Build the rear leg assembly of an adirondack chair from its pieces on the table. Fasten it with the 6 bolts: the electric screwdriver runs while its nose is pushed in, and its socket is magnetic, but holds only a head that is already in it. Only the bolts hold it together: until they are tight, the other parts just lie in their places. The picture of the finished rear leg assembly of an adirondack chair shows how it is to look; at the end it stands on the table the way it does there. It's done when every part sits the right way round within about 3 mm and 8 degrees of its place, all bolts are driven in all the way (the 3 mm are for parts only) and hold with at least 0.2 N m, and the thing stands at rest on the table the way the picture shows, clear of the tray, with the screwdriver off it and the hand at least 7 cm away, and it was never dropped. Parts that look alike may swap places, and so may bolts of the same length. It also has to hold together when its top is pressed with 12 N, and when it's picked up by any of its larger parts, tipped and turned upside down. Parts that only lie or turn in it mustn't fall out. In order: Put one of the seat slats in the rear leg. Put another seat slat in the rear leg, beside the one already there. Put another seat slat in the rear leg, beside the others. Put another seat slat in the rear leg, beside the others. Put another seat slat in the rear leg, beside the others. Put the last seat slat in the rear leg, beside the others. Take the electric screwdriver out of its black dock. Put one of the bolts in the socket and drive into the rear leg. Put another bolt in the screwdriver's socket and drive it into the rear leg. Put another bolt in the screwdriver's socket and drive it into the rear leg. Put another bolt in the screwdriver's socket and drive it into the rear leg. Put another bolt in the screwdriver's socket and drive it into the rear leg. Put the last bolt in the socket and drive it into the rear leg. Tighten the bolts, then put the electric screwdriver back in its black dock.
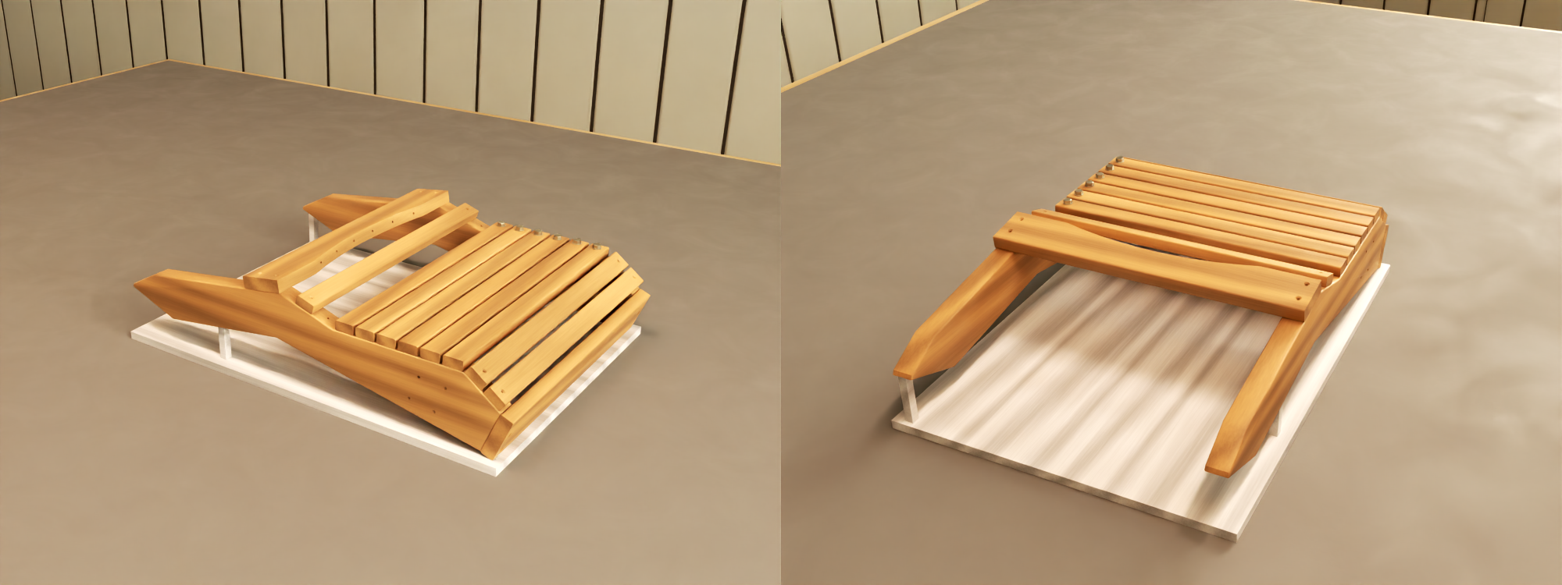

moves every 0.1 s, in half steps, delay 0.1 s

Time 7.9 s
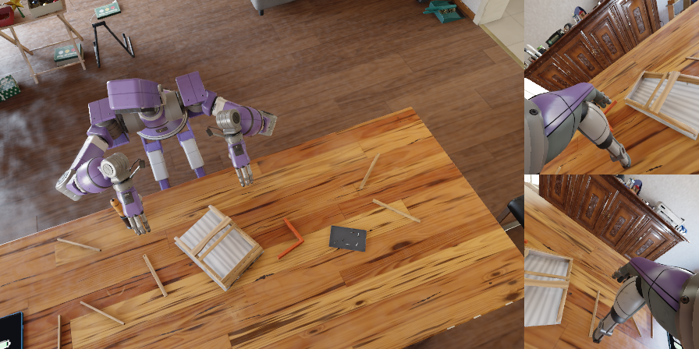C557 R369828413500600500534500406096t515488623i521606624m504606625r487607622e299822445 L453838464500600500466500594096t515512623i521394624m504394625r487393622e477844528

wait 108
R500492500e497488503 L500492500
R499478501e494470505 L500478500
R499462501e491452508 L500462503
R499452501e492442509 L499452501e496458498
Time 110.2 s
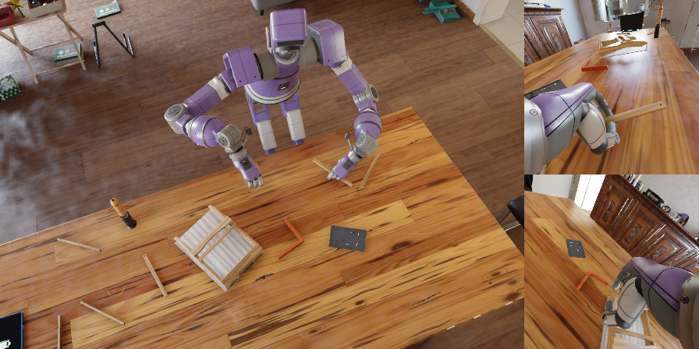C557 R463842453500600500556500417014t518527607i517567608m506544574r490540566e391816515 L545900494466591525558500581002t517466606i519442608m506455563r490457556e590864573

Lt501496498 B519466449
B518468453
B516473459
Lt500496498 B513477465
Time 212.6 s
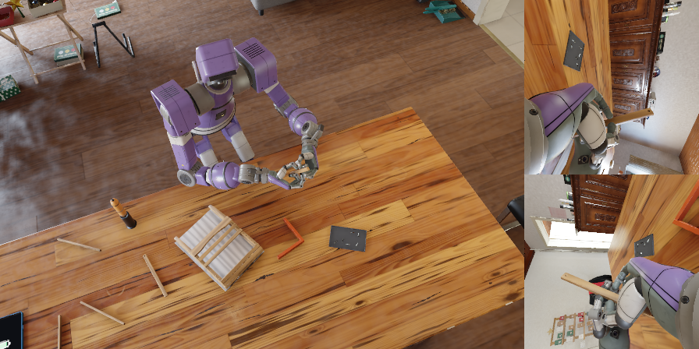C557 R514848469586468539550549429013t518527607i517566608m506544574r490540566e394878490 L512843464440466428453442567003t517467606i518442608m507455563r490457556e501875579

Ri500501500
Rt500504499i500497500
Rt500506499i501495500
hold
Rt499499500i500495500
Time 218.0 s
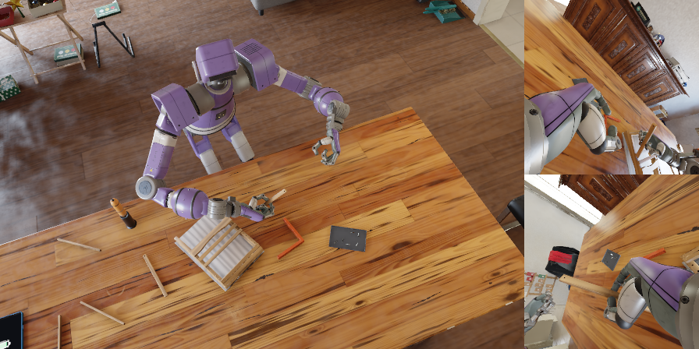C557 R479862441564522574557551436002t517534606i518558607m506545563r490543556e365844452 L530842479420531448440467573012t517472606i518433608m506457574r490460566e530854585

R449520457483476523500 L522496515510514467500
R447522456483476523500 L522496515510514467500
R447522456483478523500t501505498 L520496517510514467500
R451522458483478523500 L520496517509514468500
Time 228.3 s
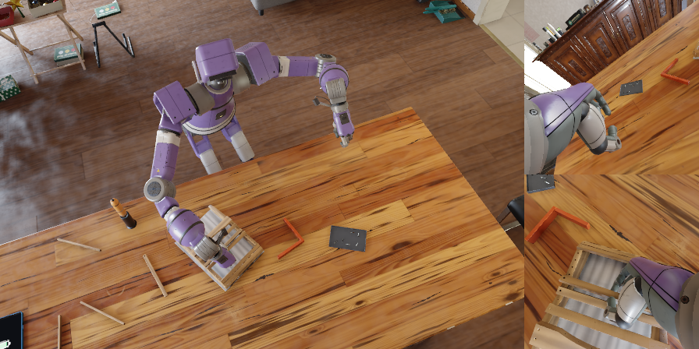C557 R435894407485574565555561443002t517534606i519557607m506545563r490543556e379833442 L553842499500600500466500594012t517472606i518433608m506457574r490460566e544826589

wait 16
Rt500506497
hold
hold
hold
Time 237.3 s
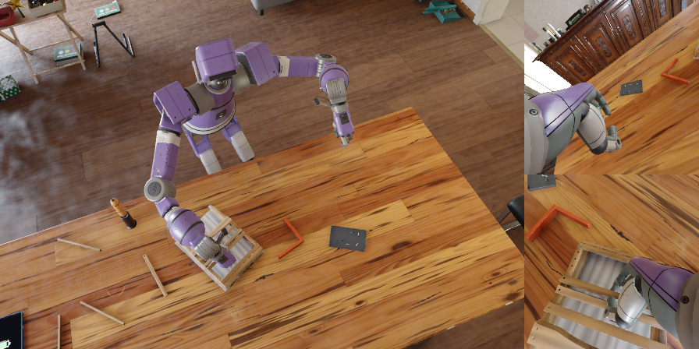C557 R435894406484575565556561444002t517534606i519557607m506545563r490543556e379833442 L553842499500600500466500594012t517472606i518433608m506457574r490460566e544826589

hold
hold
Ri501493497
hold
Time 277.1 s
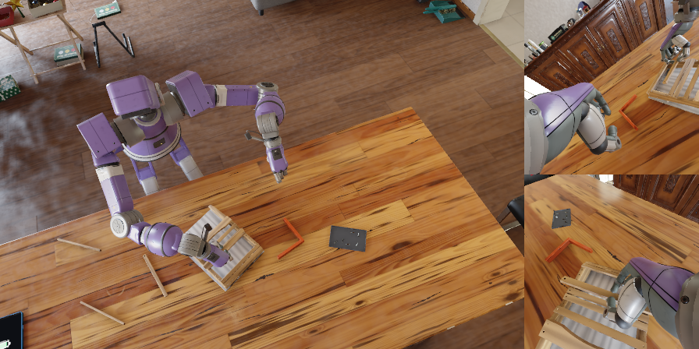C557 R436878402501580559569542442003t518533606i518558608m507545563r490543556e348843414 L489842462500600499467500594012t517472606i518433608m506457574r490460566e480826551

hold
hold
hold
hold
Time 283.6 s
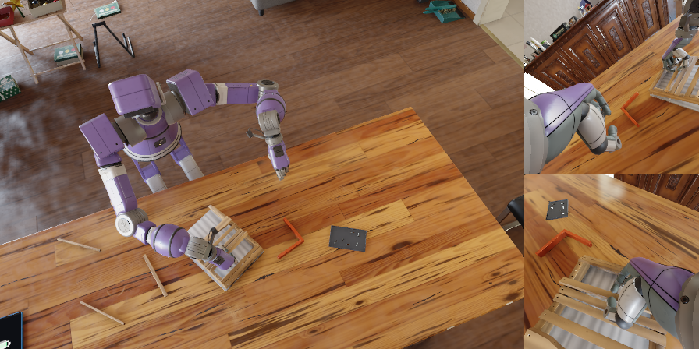C557 R438891402501581558569542441003t518533606i518558608m507545563r490543556e351848418 L490842463500600500466500594012t517472606i518433608m506457574r490460566e481826554

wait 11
R500502500501502499500
R500502500503502497500
R497502500504502499500
R497502500506502498500
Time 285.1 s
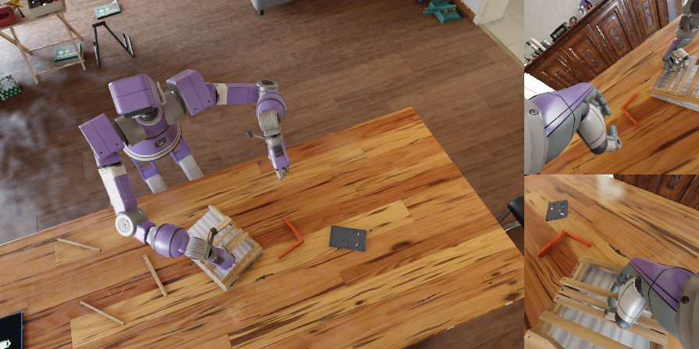C557 R438891402503581559569542441003t518533606i518558608m507545563r490543556e351848418 L490842463500600500466500594012t517472606i518433608m506457574r490460566e481826554

R499504499504504496500
hold
R499502499503502497500
R497502500504502496500
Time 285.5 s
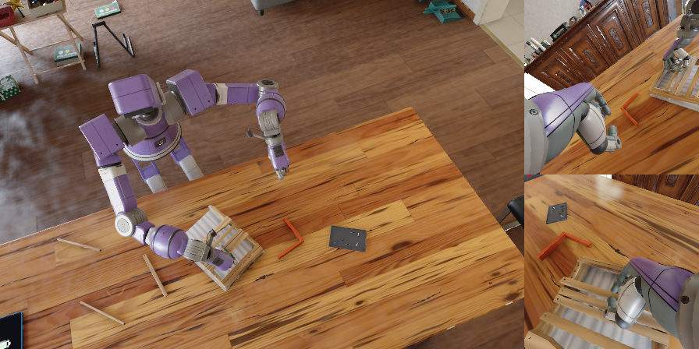C557 R438892402505579561568542440003t518533606i518558608m507545563r490543556e350849418 L490842463500600500466500594012t517472606i518433608m506457574r490460566e481826554

R497504500504502496500
R500504500503502497500
R500504500503502497500
R500504500
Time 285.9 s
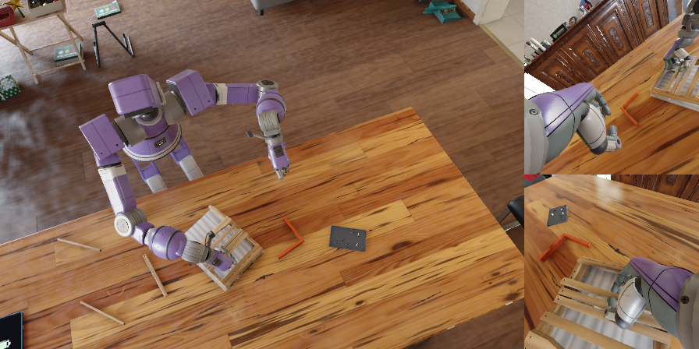C557 R437892402508577563569542441003t518533606i518558608m507545563r490543556e349850419 L490842463500600500466500594012t517472606i518433608m506457574r490460566e481826554

R500504500
R500504500
R500504500
hold
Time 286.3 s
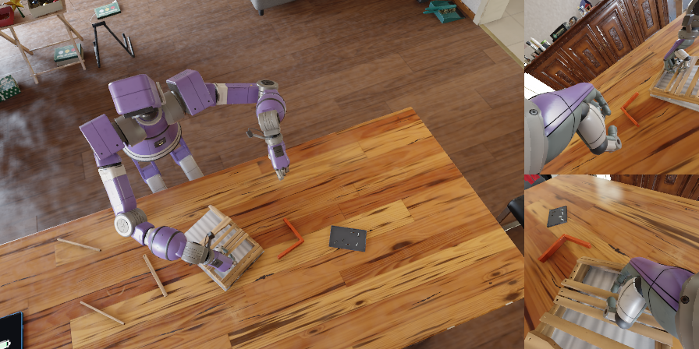C557 R438893402508577564569542441003t518533606i518558608m507545563r490543556e349850419 L490842463500600500466500594012t517472606i518433608m506457574r490460566e481826554

R500502500
hold
hold
R500500500
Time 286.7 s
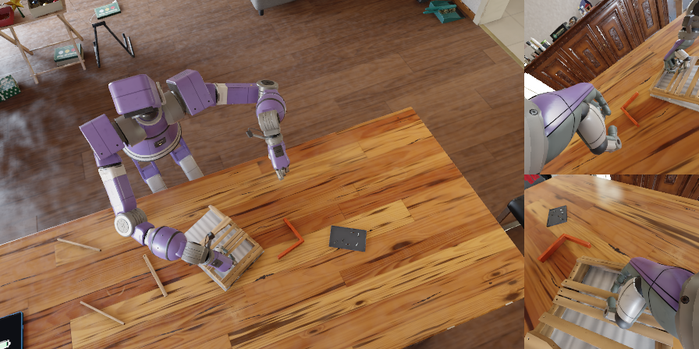C557 R438893402509577564569542441003t518533606i518558608m507545563r490543556e349850419 L490842464500600500466500594012t517472606i518433608m506457574r490460566e481826554

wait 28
Ri501493497
hold
hold
hold
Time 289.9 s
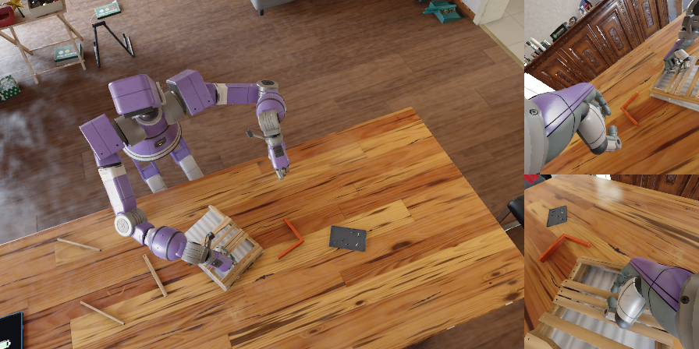C557 R438893402508577564569542440003t518533606i518558608m507545563r490543556e349850419 L490842463500600500466500594012t517472606i518433608m506457574r490460566e481826554

hold
Rt500503498i501496498
Rt500501500i500499500
Rt500499500i500501500
Rt500498500i500502500
Rt500498500
hold
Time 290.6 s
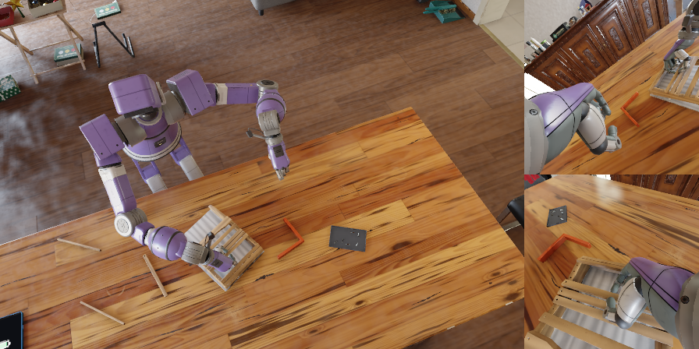C557 R438893402508577564569542441005t518532607i518559608m507545563r490543556e349850419 L490842464500600500466500594012t517472606i518433608m506457574r490460566e481826554

Rt500498500i499503500
R499500501t500500499m500500501
R497500503i499503500
Rt500501500
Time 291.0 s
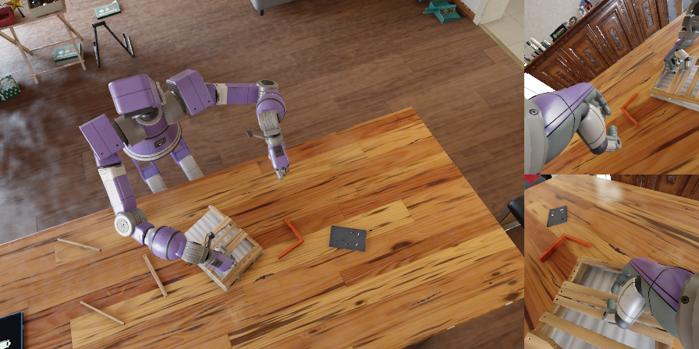C557 R437893403509577564569542440008t518530606i518560608m507545563r490543556e349851419 L490842464500600500466500594012t517472606i518433608m506457574r490460566e481826554

Ri500502500
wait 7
R500498497
R500490492
R504480483497500500500t500496500i499505500m500499501r500499502
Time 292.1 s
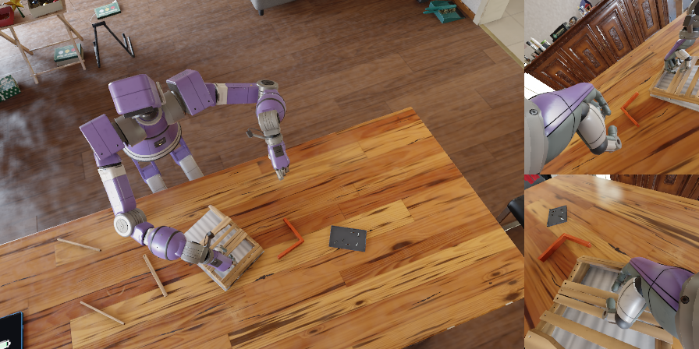C557 R437893403509577564569542440008t518531606i518563608m507545563r490543556e348851419 L490842464500600500466500594012t517472606i518433608m506457574r490460566e481826554

R516470470486500496500t499496500m500499505r500498506
R528460459475498493500i499503500m500498507r500497506
R537456454468498491500m500499507r500498507
R536460460471498491500m500500506
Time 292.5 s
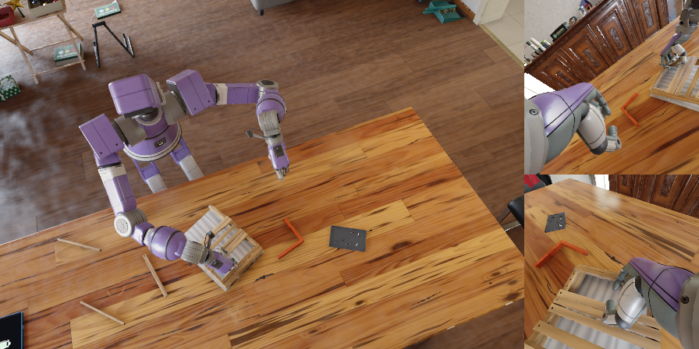C557 R440888397510582557570535437013t517527606i517567608m507544568r490541561e351847417 L490842463500600500466500594012t517472606i518433608m506457574r490460566e481826554

R523476477482500495500r500500503
Rr500500502
R500500500499500499500
Rm500500501
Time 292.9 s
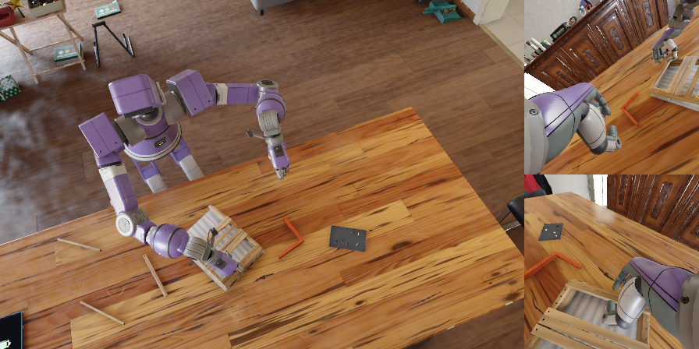C557 R445882391513588545571523434013t517527606i517567608m507544573r490540565e353844416 L490842463500600500466500594012t517472606i518433608m506457574r490460566e481826554

hold
hold
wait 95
Re510514515
Re520524525
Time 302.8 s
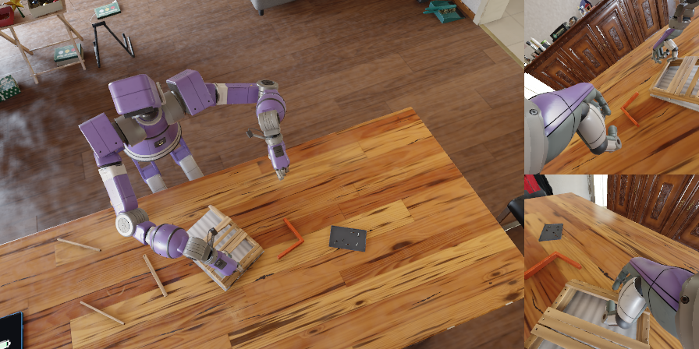C557 R445882391514588545572522434013t517527606i517567608m507544574r490540566e354845417 L490842463500600500466500594012t517472606i518433608m506457574r490460566e481826554

R500502500e524528530
Re524524530
Re520520525
hold
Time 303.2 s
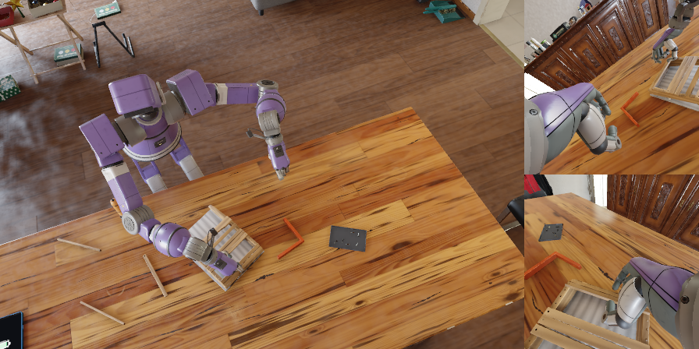C557 R445882391514588545572522434013t517527606i517567608m507544574r490540566e358850423 L490842463500600500466500594012t517472606i518433608m506457574r490460566e481826554

hold
hold
hold
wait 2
R485494498497500503500
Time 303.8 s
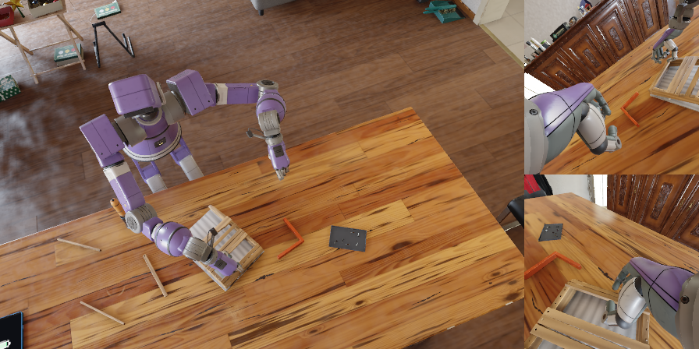C557 R445883391514588545572522434013t517527606i517567608m507544574r490540566e358851423 L490842463500600500466500594012t517472606i518433608m506457574r490460566e481826554

R462488494493502504500e461508489
R434478489487502503500
R414472485486502505500
R403466482484502506500
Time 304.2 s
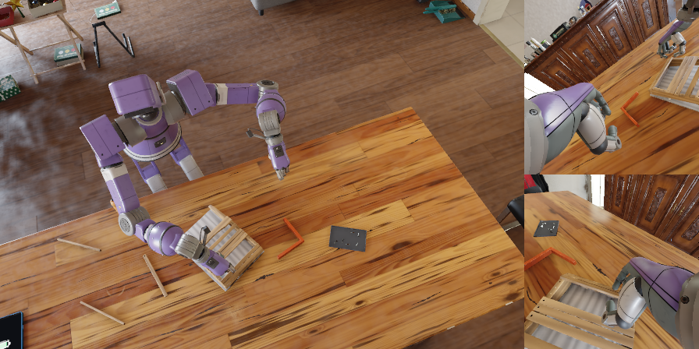C557 R435879389512591538570519432013t517527606i517567608m507544574r490540566e351852421 L490842463500600500466500594012t517472606i518433608m506457574r490460566e481826554

R400466481484502506500
R400466481483500507500
R398464481483502507500
R398464481483502507500
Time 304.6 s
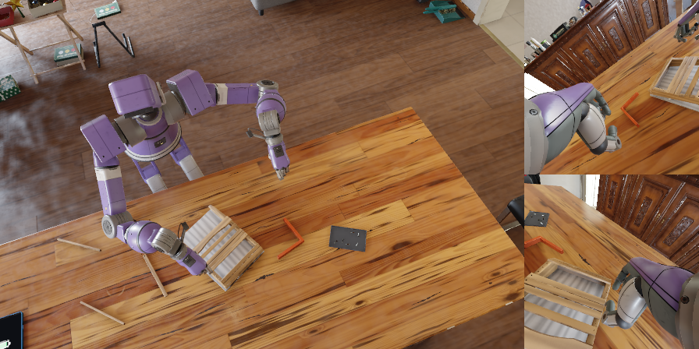C557 R412872384508597525568512428013t517527606i517567608m507544574r490540566e330854419 L490842463500600500466500594012t517472606i518433608m506457574r490460566e481826554

R399468483484502506500
R399476483484504506500
R398484484485506508500
R400502484490512506500
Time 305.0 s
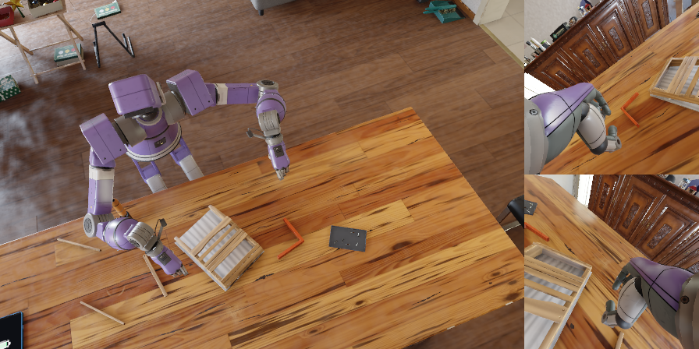C557 R394867381505599514566507425013t517527606i517567608m507544574r490540566e317853419 L490842463500600500466500594012t517472606i518433608m506457574r490460566e481826554

R402520483493518504500
R400532481496522504500
R398536481496522504500
R399538483496524504500
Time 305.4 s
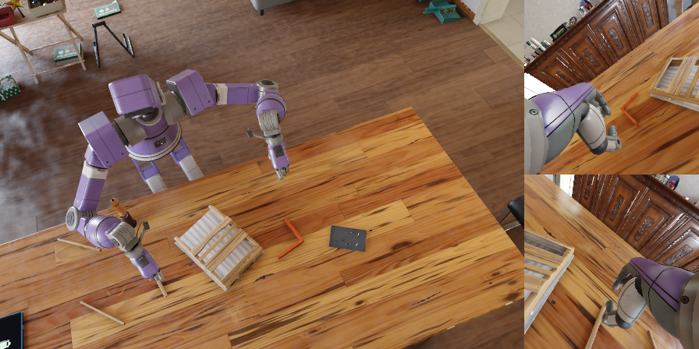C557 R373871377504600508556504417013t517527606i517567608m507544574r490540566e299851425 L490842463500600500466500594012t517472606i518433608m506457574r490460566e481826554

R403538484496524504500
R403538484496524504500
R402536483494522505500
R402536483494522505500
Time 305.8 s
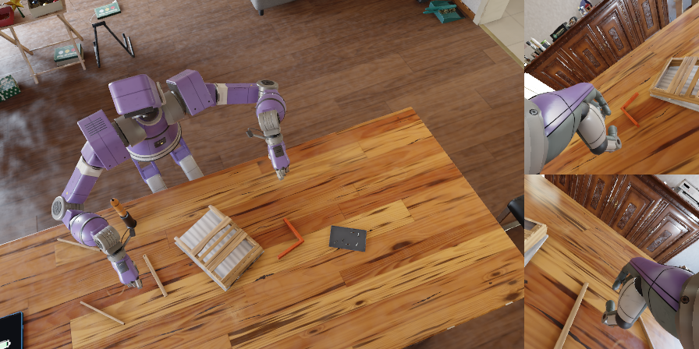C557 R353879373503600504541503409013t517527606i517567608m507544574r490540566e284849435 L490842463500600500466500594012t517472606i518433608m506457574r490460566e481826554

R399538483496524504500
R414532485496522504500
R434526489496516504500
R459516493497510503500
